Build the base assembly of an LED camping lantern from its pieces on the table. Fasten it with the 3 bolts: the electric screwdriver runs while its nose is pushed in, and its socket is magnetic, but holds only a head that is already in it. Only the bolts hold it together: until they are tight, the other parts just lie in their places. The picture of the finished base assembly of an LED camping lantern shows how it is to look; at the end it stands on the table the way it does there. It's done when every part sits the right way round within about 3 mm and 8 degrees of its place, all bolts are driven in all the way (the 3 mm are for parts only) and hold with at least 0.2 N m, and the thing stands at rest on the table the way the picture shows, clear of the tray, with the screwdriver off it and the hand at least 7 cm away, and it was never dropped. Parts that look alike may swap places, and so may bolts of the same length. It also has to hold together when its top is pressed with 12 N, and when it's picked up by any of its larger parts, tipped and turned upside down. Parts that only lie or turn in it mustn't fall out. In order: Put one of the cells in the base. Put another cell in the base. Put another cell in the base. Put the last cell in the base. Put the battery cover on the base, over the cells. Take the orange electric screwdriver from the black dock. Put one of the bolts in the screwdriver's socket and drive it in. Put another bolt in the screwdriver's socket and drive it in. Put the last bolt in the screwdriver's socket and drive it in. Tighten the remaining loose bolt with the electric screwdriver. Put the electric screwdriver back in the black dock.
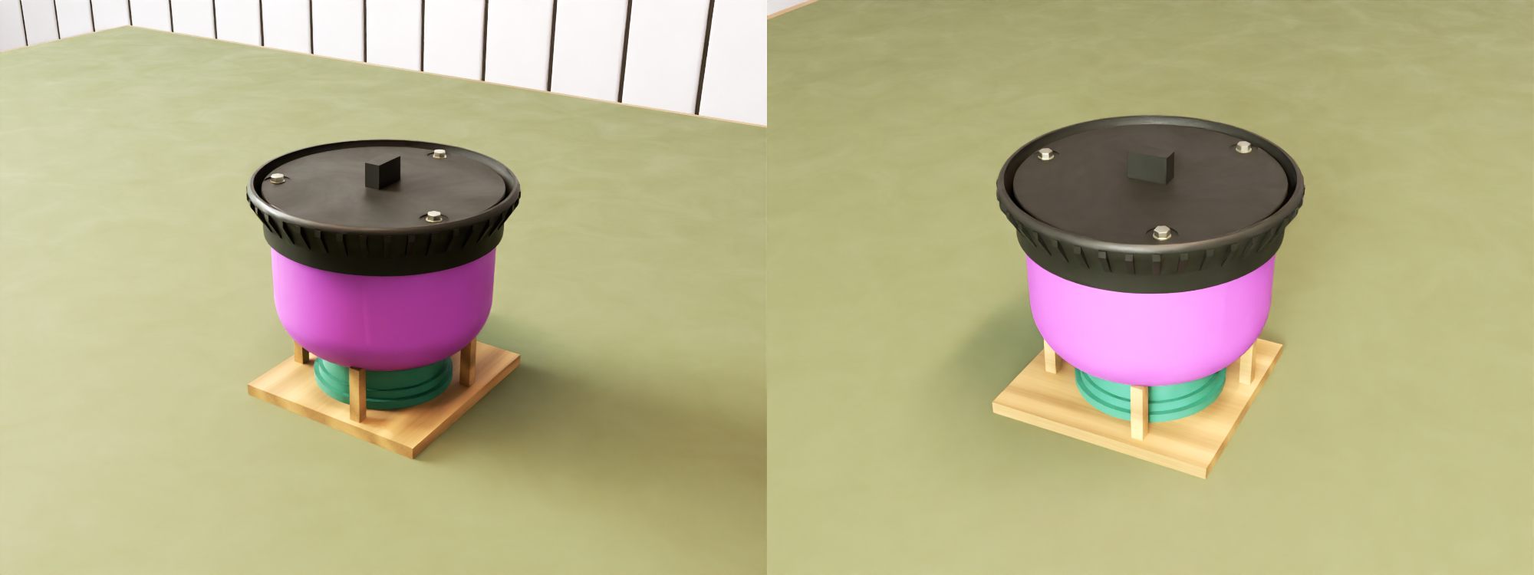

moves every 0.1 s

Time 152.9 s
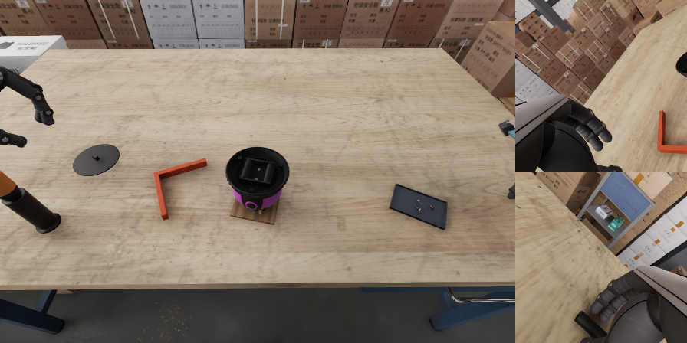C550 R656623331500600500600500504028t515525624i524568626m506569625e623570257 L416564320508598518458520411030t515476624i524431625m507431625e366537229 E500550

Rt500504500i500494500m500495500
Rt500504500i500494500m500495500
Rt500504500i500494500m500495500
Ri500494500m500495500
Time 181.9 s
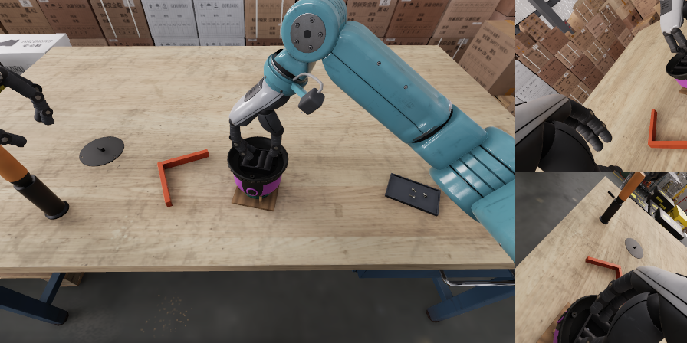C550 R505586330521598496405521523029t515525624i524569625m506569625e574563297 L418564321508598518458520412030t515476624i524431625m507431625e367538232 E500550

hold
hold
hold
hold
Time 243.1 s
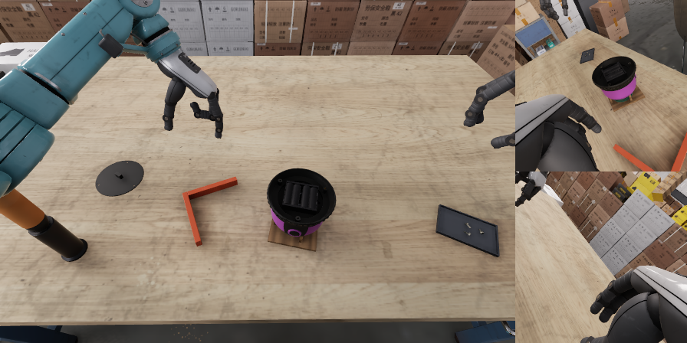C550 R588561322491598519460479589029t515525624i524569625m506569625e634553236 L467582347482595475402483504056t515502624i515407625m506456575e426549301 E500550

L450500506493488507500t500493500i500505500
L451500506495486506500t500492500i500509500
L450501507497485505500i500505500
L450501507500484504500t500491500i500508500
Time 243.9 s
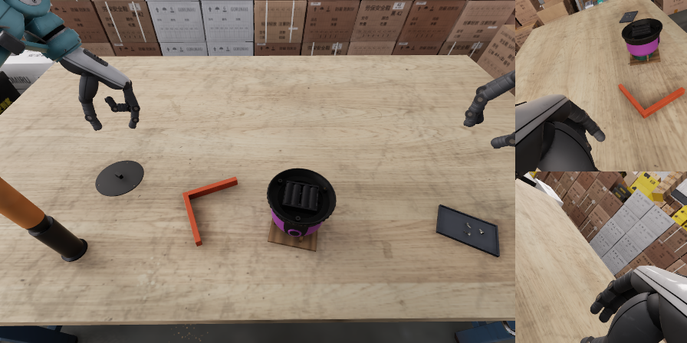C550 R588562322491598519460479589029t515525624i524569625m506569625e634553236 L429582352488593466410475464030t515484624i515422626m506456575e404547294 E500550

L460511503509484500500t501478496i502523495m500500497
L465517502510484499500t502474494i503527493m500500497
L470523501510484499500t503466488i504532487m500500497
L477529501511485499500t502481493i502517494m500500497
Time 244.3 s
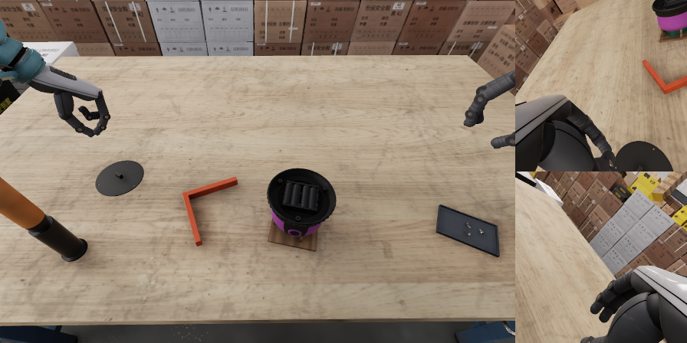C550 R588561322491598519460479589029t515525624i524569625m506569625e634553236 L413591353496598479423484438000t517459619i519449619m506456571e391553283 E500550

L484532500512486499500t502482493i502515494m500500497
L490533499513486500500t502483493m500500497
L495534498513487500500t502485495i502513495m500500497
L499530498511490499500t499512504i498486505m500500506
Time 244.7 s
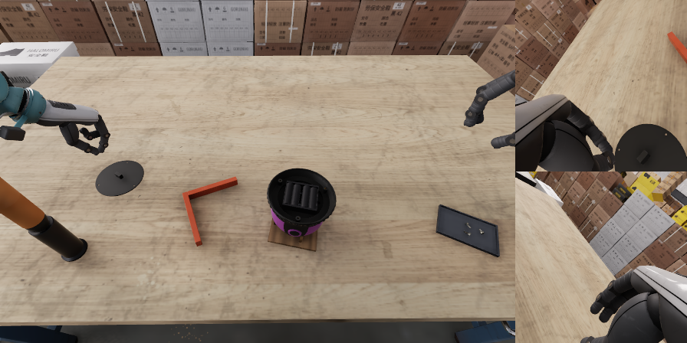C550 R588561322491598519460479589029t515525624i524569625m506569625e634553236 L409603354498600495436495424000t516458620i519449621m506456567e382561270 E500550

L501523499506495499500m500500506
L500514500m500500506
hold
hold
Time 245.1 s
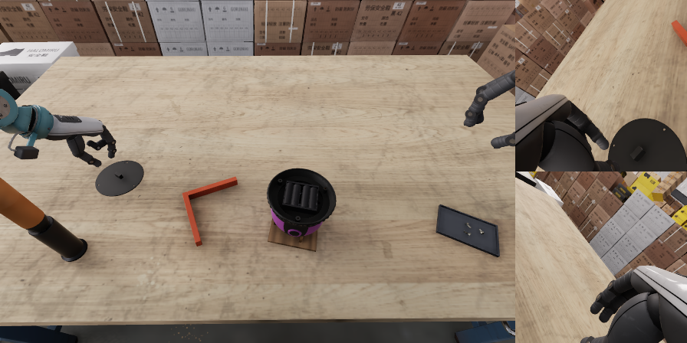C550 R588561322491598519460479589029t515525624i524569625m506569625e634553236 L409610354500600500439500421009t515470624i516436625m506456574e380564266 E500550

hold
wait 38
L501501500500499500500e498497499
L502503499
L502504498500499500500
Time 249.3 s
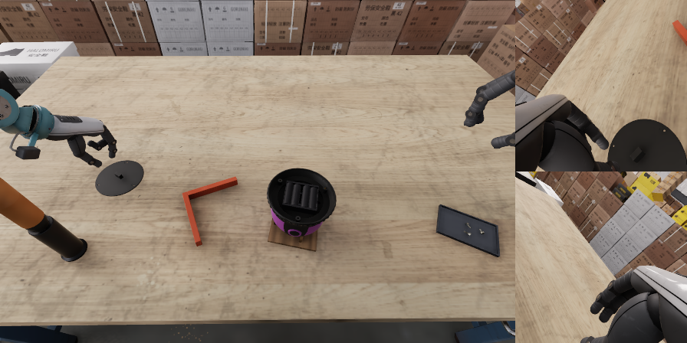C550 R588561322491598519460479589029t515525624i524569625m506569625e634553236 L410610353500600500440500420009t515470624i516436625m506456574e380564266 E500550

L502505498500498500500
L503505498
L503505498500498500500
L503504499500498500500
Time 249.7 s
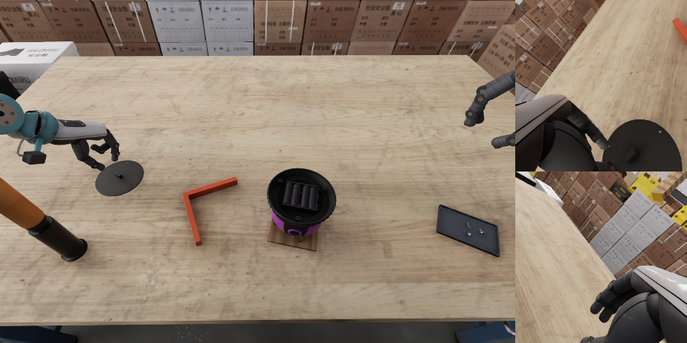C550 R588561322491598519460479589029t515525624i524569625m506569625e634553236 L411612353500600500442500419009t515470624i516436625m506456574e380564265 E500550

L503504499500498500500
L503504498500498500500
L503505498
L503505498500499500500
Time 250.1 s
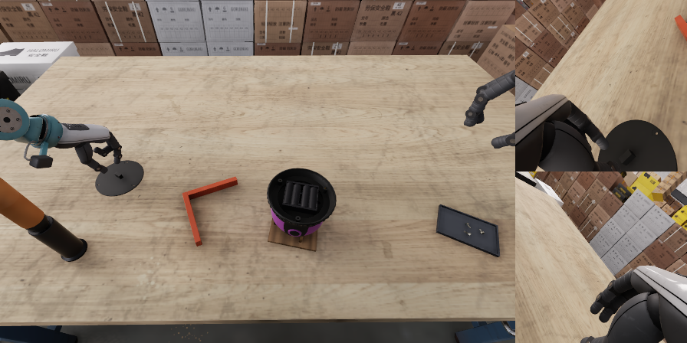C550 R588561322491598519460479589029t515525624i524569625m506569625e634553236 L412614352499600500444500417009t515470624i516436625m506456574e379565264 E500550

L503505498500498500500
L502504499
L502505499500499500500
L502505499500499500500
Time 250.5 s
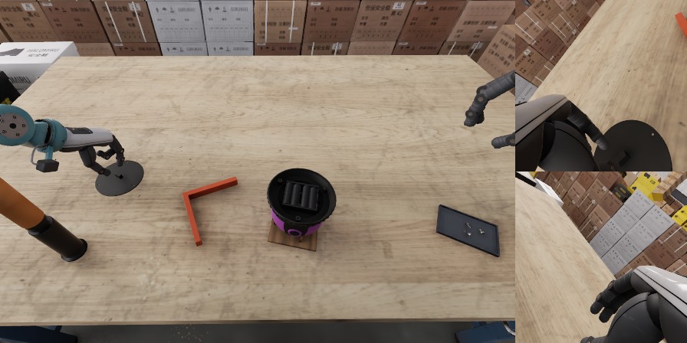C550 R588561322491598519460479589029t515525624i524569625m506569625e634553236 L413616351499600500446499416009t515470624i516436625m506456574e379566264 E500550

L502505499
L502505499500499500500
L502506499500499500500
L501506499
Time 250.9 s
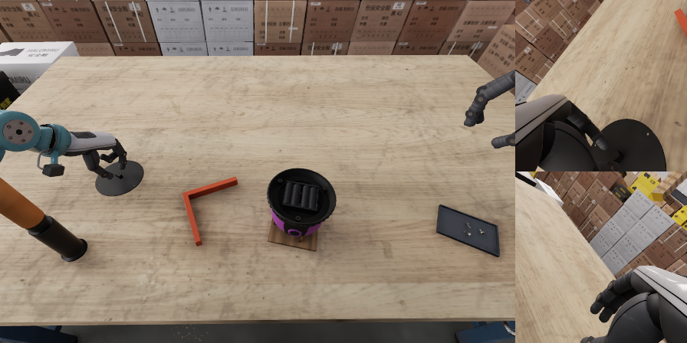C550 R588561322491598519460479589029t515525624i524569625m506569625e634553236 L413618351499600500447499415009t515470624i516436625m506456574e379567263 E500550

L501505500
L500505500500499500500
L500506500
L500506499
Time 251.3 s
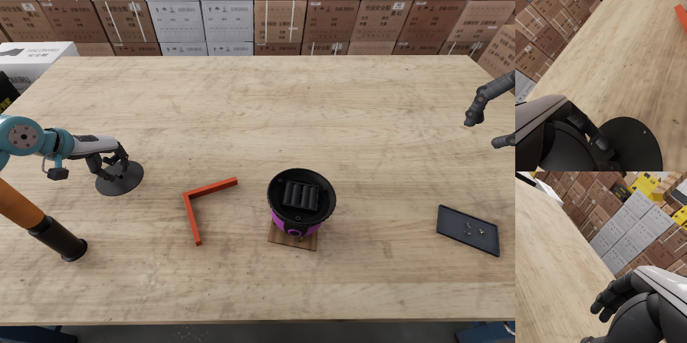C550 R588561322491598519460479589029t515525624i524569625m506569625e634553236 L414621351499600500448499415009t515470624i516436625m506456574e380567263 E500550

L500505500
L500500500
hold
hold
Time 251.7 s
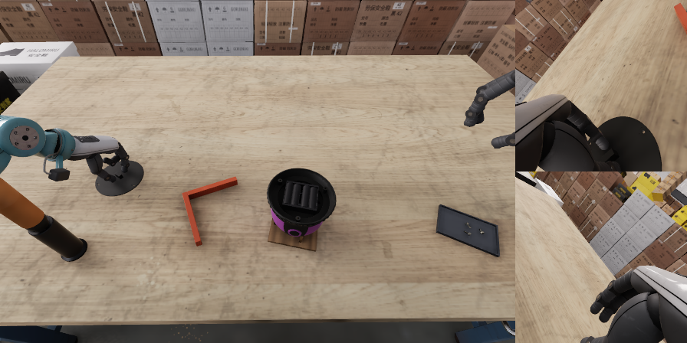C550 R588561322491598519460479589029t515525624i524569625m506569625e634553236 L414621351499600500448500415009t515471624i516436625m506456574e380568263 E500550

Li499499500
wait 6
Lt500497500i500503500
Lt500496500i500504500
Lt500496500i500504500
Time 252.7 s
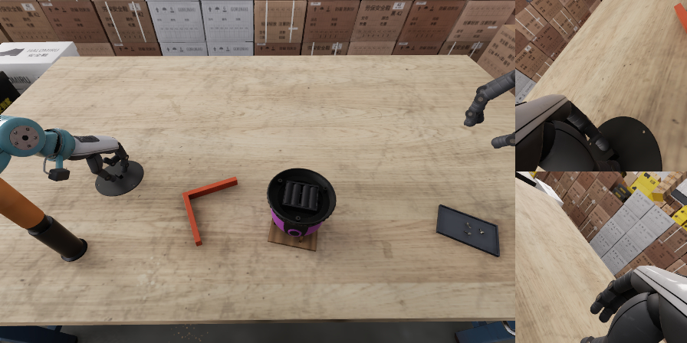C550 R588561322491598519460479589029t515525624i524569625m506569625e634553236 L414621351499600500448499415006t515468624i515437625m506456574e380568263 E500550

Lt500496500i500505500
Lt500496500i501505500
Li501505500
Lt500501500i501505500
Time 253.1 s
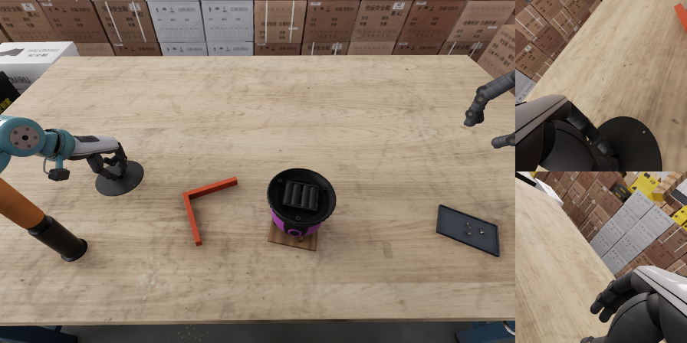C550 R588561322491598519460479589029t515525624i524569625m506569625e634553236 L414621351499600500448499415000t515465624i516443626m506456574e380568263 E500550

Li500505500
hold
Lt500495499i500504498m500500499
Lt501492498i501506497m500500497
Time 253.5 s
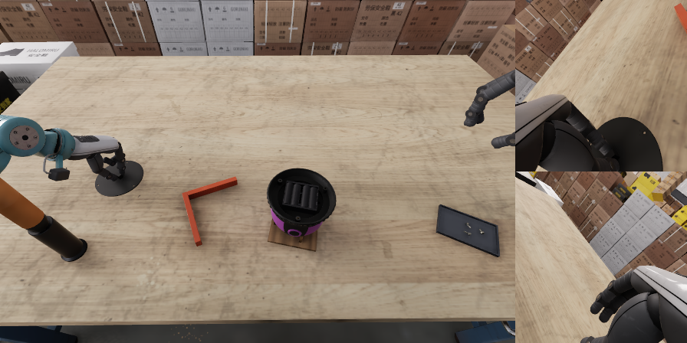C550 R588561322491598519460479589029t515525624i524569625m506569625e634553236 L414621351499600500448500415000t515466624i516446626m506456574e380568263 E500550

hold
Li501506498m500500497
Lm500500497
Lm500500497
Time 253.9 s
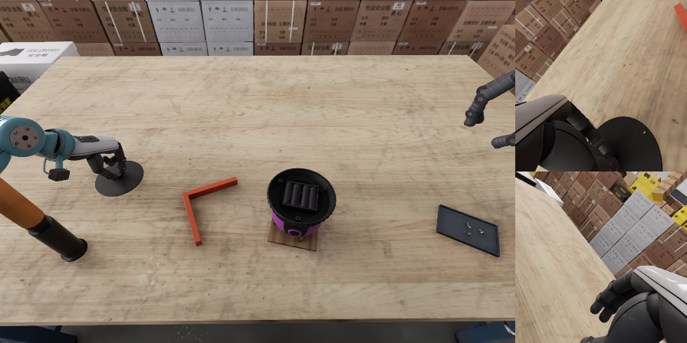C550 R588561322491598519460479589029t515525624i524569625m506569625e634553236 L414621351499600500448499415000t515465624i516446625m507456570e380568263 E500550

Lm500500497
Lm500500497
Lm500500497
Lm500500497
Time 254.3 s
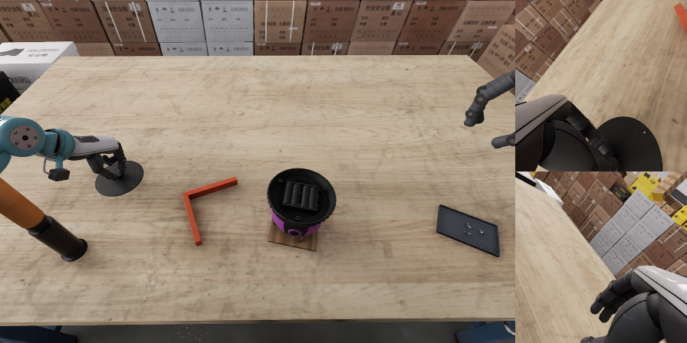C550 R588561322491598519460479589029t515525624i524569625m506569625e634553236 L414621351499600500448499415000t515465624i516446625m507456566e380568263 E500550

Lm500499498
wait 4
Lt500493498
hold
hold
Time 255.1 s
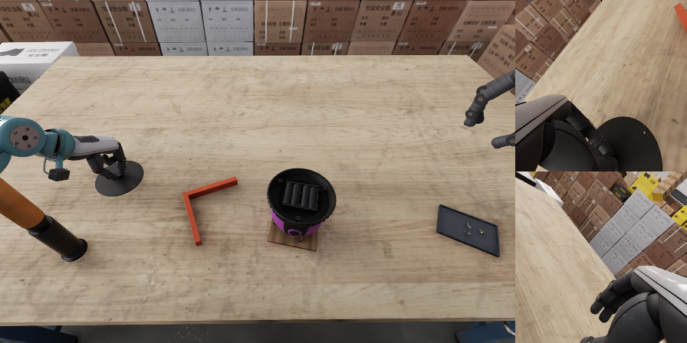C550 R588561322491598519460479589029t515525624i524569625m506569625e634553236 L414621351499600500448499415000t515464624i516446625m507455564e380568263 E500550

hold
hold
hold
hold
hold
hold
hold
hold
Lt501493498
Li501505498
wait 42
L500499500
L500492499
L500481500
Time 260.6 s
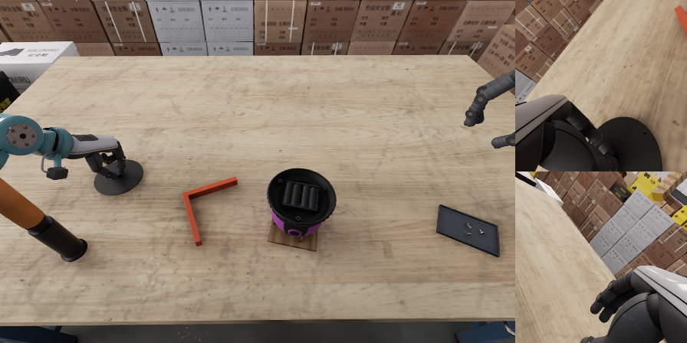C550 R588561322491598519460479589029t515525624i524569625m506569625e634553236 L414620351499600500448499415000t515464624i516445625m507455564e380567263 E500550

L500470501495504501500
L501462502490509501500
L504458503487512501500
L508457502486513502500
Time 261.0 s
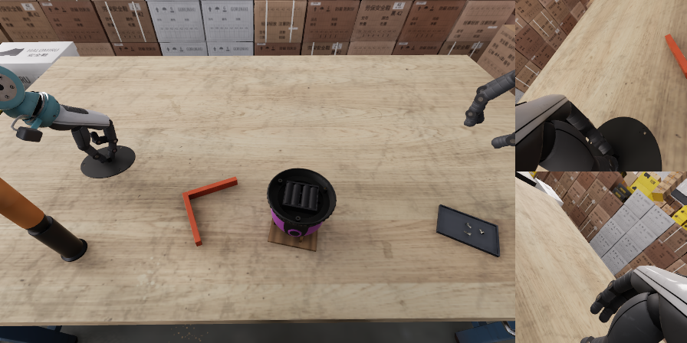C550 R588561322491598519460479589029t515525624i524569625m506569625e634553236 L415603351497599486437487423000t515464624i516445625m507455564e382562270 E500550

L517460501487514502500
L525464500488515501500
L533472499488516501500
L540479499489516501500
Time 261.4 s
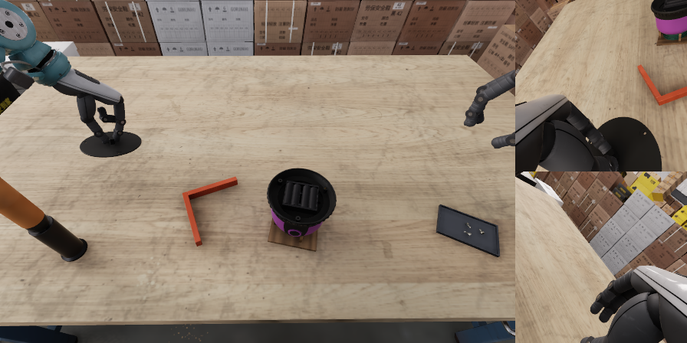C550 R588561322491598519460479589029t515525624i524569625m506569625e634553236 L426589350490595470422474442000t515464624i516445625m507455564e393555284 E500550

L547487499491517501500
L550494498492517500500
L551499497494517499500
L551500497495517498500
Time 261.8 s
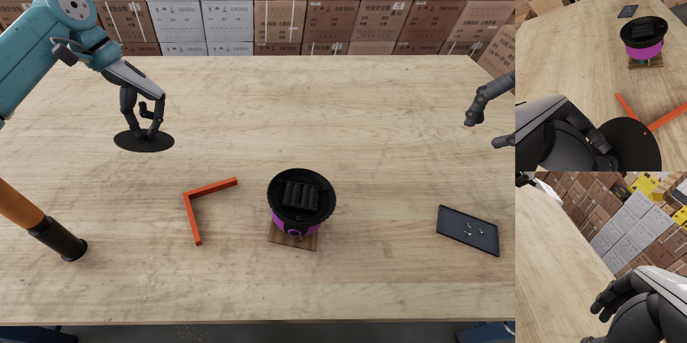C550 R588561322491598519460480589029t515525624i524569625m506569625e634553236 L446586348482592464411469467000t515464624i516445625m507455564e408552295 E500550

L552500496497516497500e534496515
L552500496499516497500
L550500495502515496500
L550499495503514494500
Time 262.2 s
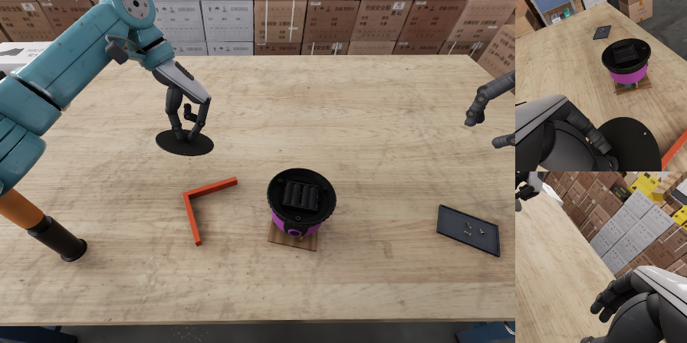C550 R588561321491598519460480589029t515525624i524569625m506569625e634552236 L465586347479592467405473486000t515464624i516445625m507455564e422551300 E500550

L550499495504514493500
L551499495506513493500
L550499495507512492500
L549499494508511491500
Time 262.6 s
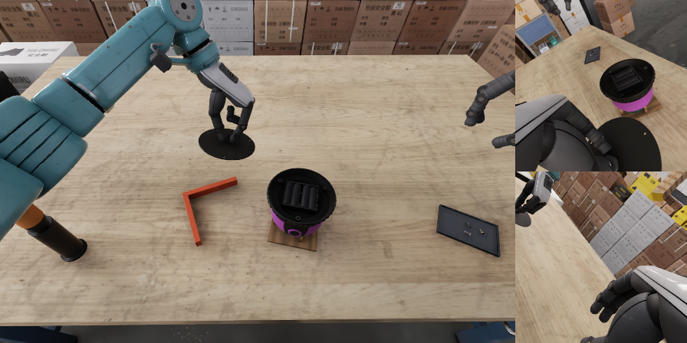C550 R588561321491598519460479589029t515525624i524569625m506569625e634552236 L489586345484597480401485505000t515464624i516445625m507455564e434552302 E500550

L549499494509511491500e520503500
L549500494510510491500
L546500495510509491500
L541502495509508492500
